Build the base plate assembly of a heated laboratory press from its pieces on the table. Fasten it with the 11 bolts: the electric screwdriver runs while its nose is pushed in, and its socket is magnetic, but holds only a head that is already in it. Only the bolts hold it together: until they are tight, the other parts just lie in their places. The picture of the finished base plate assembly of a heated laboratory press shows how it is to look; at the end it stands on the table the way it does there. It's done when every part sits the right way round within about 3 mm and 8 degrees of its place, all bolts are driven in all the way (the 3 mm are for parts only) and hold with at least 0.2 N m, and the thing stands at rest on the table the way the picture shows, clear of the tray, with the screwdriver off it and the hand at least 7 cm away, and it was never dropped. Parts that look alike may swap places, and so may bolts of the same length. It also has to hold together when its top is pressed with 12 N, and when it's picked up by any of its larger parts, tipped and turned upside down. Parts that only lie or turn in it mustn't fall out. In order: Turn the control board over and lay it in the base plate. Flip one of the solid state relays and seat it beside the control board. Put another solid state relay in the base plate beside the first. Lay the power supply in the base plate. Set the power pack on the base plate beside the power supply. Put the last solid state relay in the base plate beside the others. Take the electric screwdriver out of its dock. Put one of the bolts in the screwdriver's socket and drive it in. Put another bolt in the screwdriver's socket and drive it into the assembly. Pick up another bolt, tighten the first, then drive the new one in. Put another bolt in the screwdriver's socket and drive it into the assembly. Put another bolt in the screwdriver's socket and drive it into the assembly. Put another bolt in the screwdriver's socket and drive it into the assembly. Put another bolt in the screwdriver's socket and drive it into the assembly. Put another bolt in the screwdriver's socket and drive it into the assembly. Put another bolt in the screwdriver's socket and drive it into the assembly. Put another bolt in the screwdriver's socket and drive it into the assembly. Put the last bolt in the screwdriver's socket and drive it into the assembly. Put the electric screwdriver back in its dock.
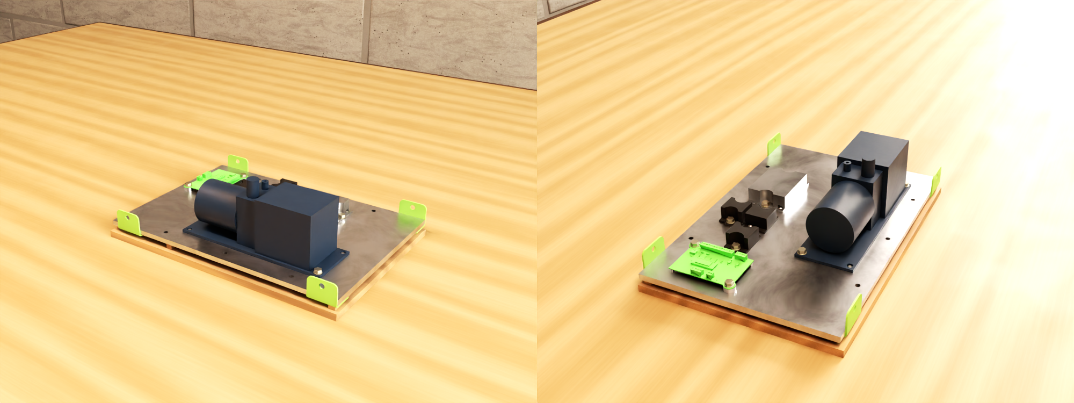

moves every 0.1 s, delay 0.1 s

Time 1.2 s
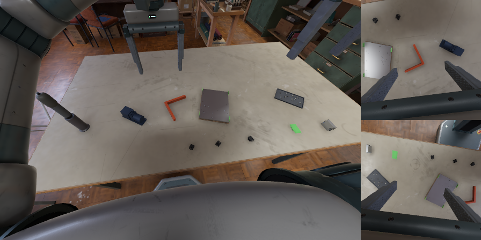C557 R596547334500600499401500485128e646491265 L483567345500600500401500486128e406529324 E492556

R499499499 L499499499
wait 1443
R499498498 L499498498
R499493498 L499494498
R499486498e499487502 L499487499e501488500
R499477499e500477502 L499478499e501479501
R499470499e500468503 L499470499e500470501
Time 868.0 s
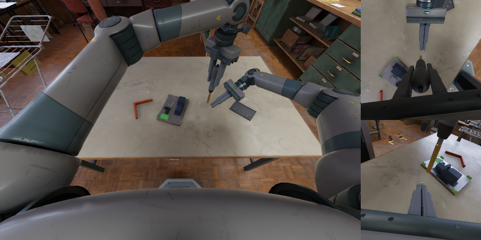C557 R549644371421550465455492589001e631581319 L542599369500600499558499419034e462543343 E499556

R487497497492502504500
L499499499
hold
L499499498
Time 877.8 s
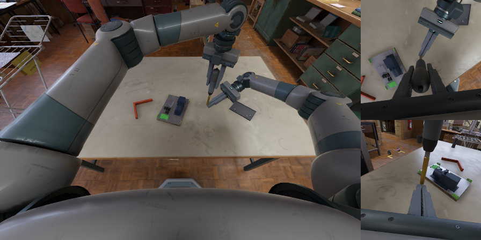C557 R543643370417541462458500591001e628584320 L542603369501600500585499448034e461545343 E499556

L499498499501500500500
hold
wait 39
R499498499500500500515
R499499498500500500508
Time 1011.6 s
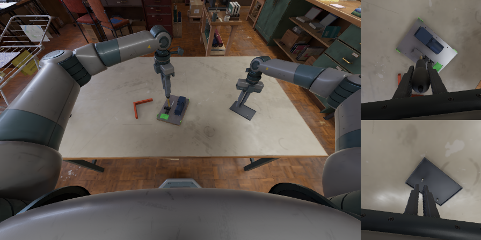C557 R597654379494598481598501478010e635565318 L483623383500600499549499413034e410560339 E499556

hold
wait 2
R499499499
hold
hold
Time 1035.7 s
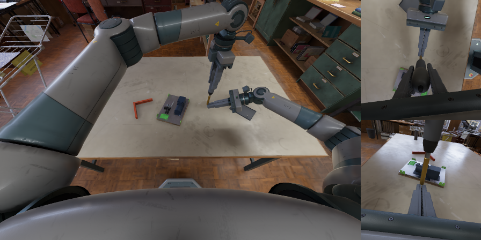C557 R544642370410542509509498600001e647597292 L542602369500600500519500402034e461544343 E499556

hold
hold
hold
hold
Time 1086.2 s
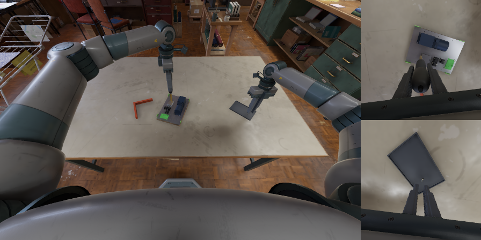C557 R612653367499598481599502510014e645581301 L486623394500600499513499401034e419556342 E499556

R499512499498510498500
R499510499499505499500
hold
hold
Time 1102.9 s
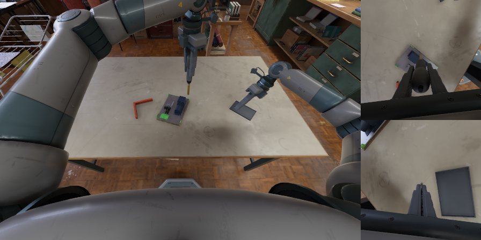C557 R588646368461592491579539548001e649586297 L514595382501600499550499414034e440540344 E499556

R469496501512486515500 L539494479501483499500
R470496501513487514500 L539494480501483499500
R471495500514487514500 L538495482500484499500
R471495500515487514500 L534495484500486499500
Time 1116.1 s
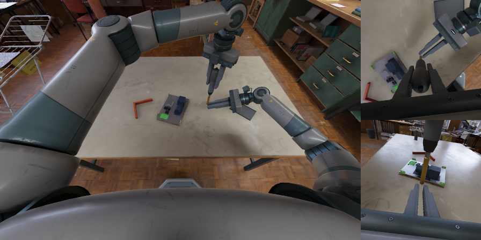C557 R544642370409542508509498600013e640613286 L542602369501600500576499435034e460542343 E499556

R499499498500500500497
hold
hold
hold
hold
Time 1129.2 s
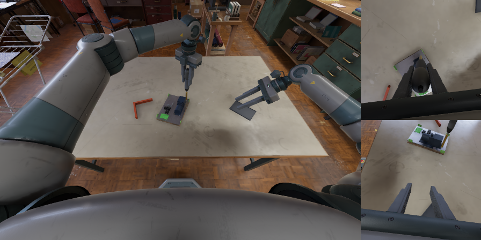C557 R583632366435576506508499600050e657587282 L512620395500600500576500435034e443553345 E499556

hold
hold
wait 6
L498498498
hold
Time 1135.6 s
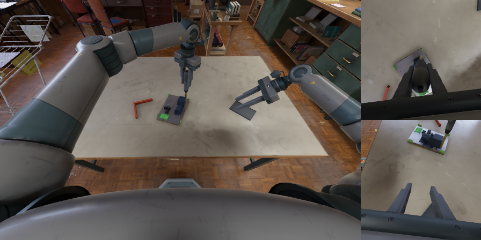C557 R583632366435576506508499600050e657587282 L511622394500600500576500435034e441554345 E499556

hold
hold
hold
hold
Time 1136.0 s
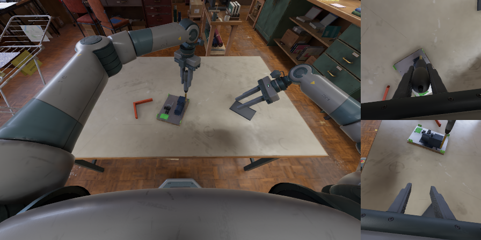C557 R583632366435576506508499600050e657587282 L511622394501600500576500435034e440554345 E499556

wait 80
L499501499
L499502499
L499503499
hold
L499503498
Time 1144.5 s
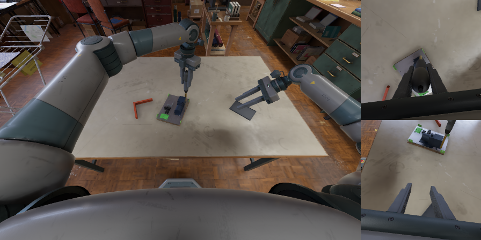C557 R583632366435576506508499600050e657587282 L511622394501600500576500435034e441554345 E499556

L499503498
hold
L498503499
hold
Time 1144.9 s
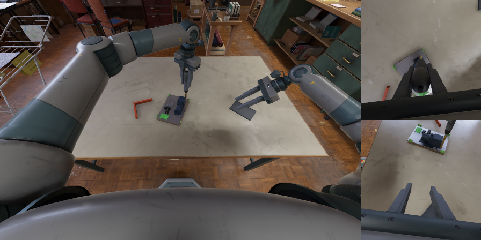C557 R582630365435576506508499600050e655586281 L510621393500600500576500435034e439553345 E499556

L498504499
hold
hold
hold
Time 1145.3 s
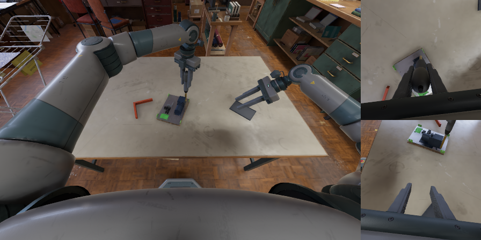C557 R582630365435576506508499600050e655586281 L510622394501600500576500435034e439553345 E499556

hold
hold
L499503498
L499504498
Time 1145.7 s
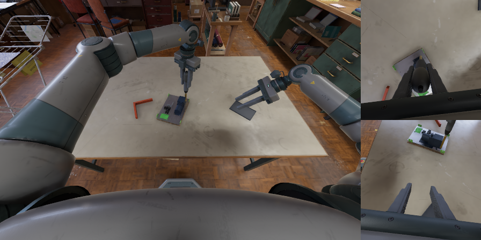C557 R582630365435576506508499600050e655586281 L510622394501600500576500435034e439553345 E499556

hold
L499503499
hold
L499503499
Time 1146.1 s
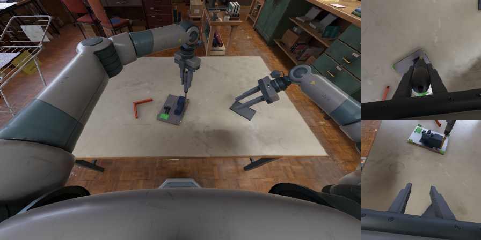C557 R582630365435576506508499600050e655586281 L510622393501600500576500435034e439554345 E499556

hold
hold
L498504498
hold
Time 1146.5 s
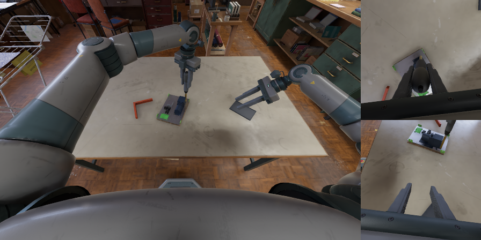C557 R582630365435576506508499600050e655586281 L510622394500600500576500435034e440554345 E499556

hold
hold
L499503499
hold
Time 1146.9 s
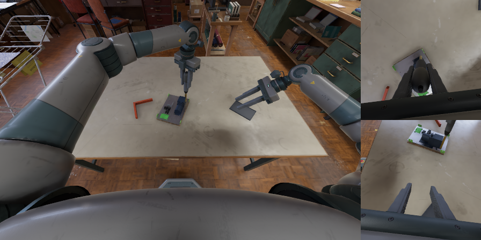C557 R582630365435576506508499600050e655586281 L510622393501600500576500435034e439554345 E499556

hold
hold
hold
hold
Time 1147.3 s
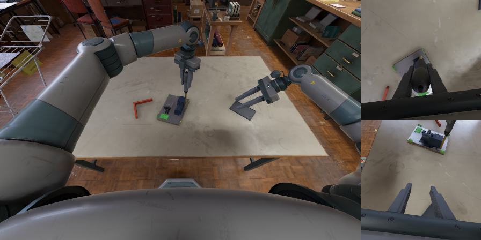C557 R582630365435576506508499600050e655586281 L510622394500600500576500435034e440554345 E499556

hold
hold
hold
hold
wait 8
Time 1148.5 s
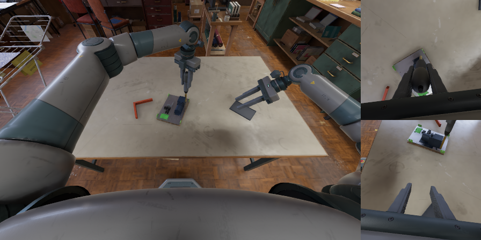C557 R582630365435576506508499600050e655586281 L510622394500600500576500435034e440554345 E499556

hold
hold
hold
hold
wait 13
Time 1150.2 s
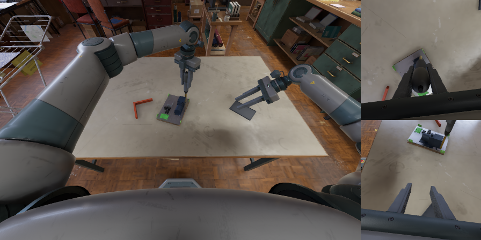C557 R582630365435576506508499600050e655586281 L510622394500600500576500435034e440554345 E499556

hold
hold
hold
hold
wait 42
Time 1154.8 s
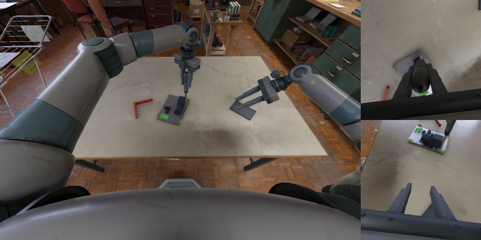C557 R582630365435576506508499600050e655586281 L510622394500600500576500435034e440554345 E499556

hold
hold
hold
hold
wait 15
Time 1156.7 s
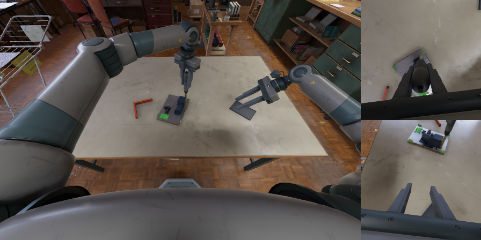C557 R582630365435576506508499600050e655586281 L510622394500600500576500435034e440554345 E499556

hold
hold
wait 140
L498501498
L498495498
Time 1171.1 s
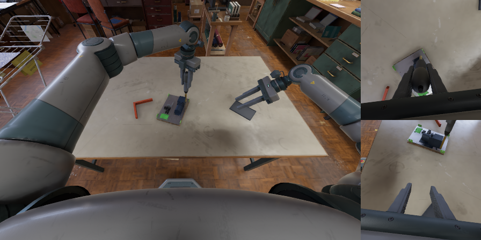C557 R582630365435576506508499600050e655586281 L510622394500600500576500435034e440554345 E499556

L498484498
L498469499
L497452499
L497438498
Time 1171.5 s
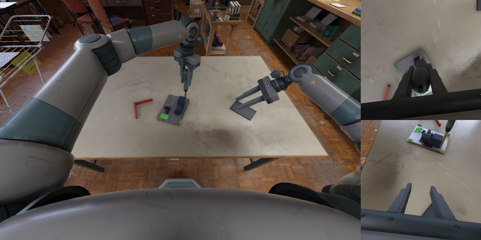C557 R583632366435576506508499600050e657587282 L511618394500600500576499435034e440553344 E499556

L491435497
L477444496
L460458495
L445476493
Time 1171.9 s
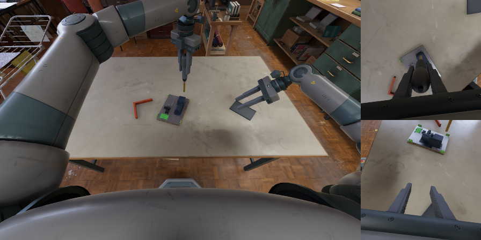C557 R583632366435576506508499600050e657587282 L507599393500600500576500435034e438542344 E499556

L436488491
L432496489
L431498488
R500499499 L430498488
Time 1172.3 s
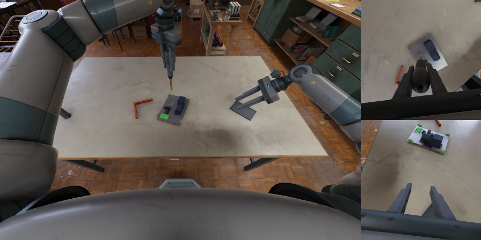C557 R583632366435576506508499600050e657587282 L486595390501600501576500435034e420539341 E499556

L430498488
L430498489
L431498489
L431499489
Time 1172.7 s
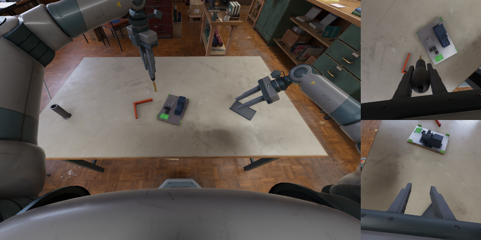C557 R583632366435576506508499600050e657587282 L463595386501600500576500435034e400541334 E499556

L432499489
L432500488
L432499488
L432498488
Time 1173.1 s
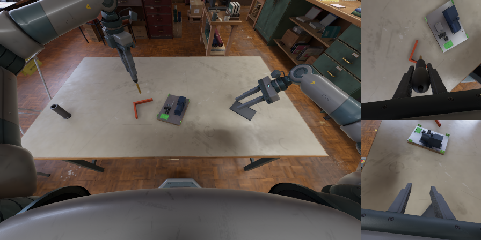C557 R583632366435576506508499600050e657587282 L440595383501600500576500435034e383542324 E499556

L433497489e463501468
L433498489
L433498489
L432499488
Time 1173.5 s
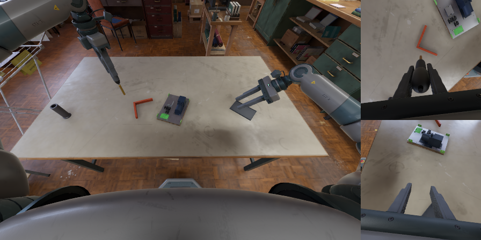C557 R583631366435576506508499600050e657587282 L418595379501600500576500435034e369543313 E499556

L432498488
L432497488
L433496488
L433496489e480499472
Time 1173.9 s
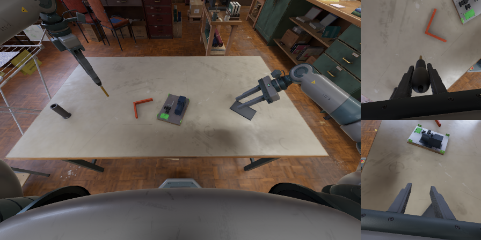C557 R583631366435576506508499600050e658587282 L395594375501600500576499435034e359544301 E499556

L432496489
L432496489
L432497488
L432496488
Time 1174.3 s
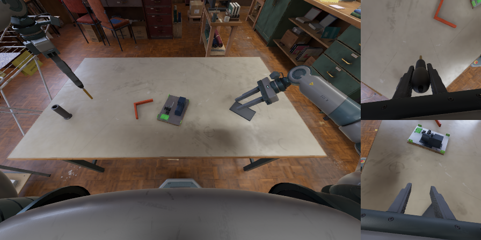C557 R575629358435576506509499600050e648584274 L367591366501600500576499435034e344542286 E499556

L432495488
L431496487500500500500
L431496487
L431497487
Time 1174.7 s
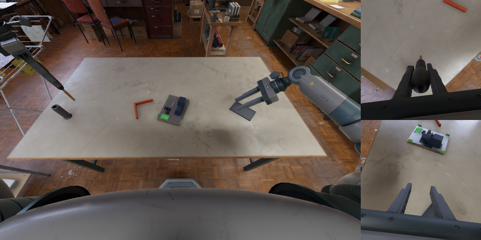C557 R575629358435576507509499600050e648584274 L340591362501600500576499435034e340542279 E499556

L433496488
L438497489
L447500490
L464505493
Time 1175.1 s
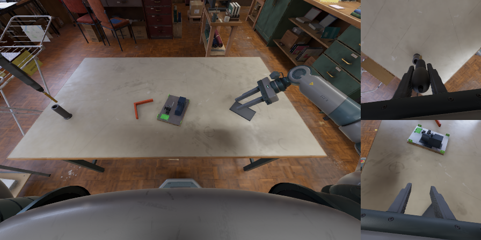C557 R580631361435576507509499600050e652586276 L323593362502600500575498434034e343544281 E499556

L480509496
L493507499
hold
hold
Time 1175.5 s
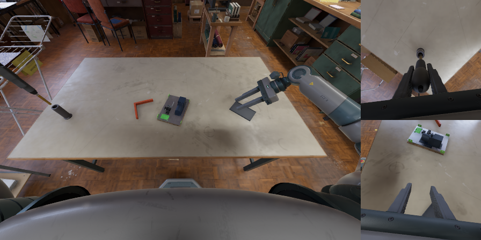C557 R580631361435576507509499600050e652586276 L315596360501600500575499434034e344545282 E499556

hold
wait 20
L501500498
L502507499
L502517499
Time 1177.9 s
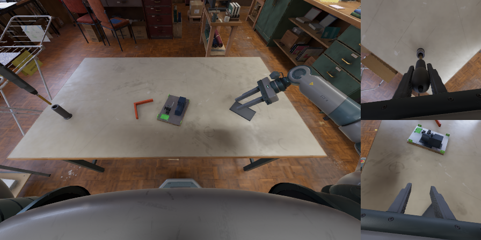C557 R580631361435576507509499600050e652586276 L315596360501600500575499434034e344545282 E499556

L503532499
L503542498
L502548498
L501545498
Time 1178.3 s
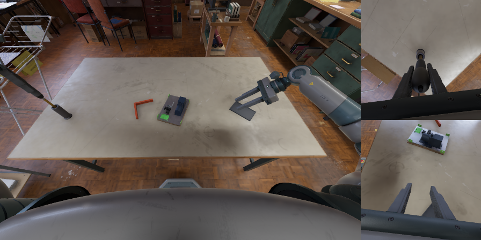C557 R580631361435576507509499600050e652586276 L316606361501600500575499434034e343548281 E499556

L501536499
L500525499
L500517499
L500513499
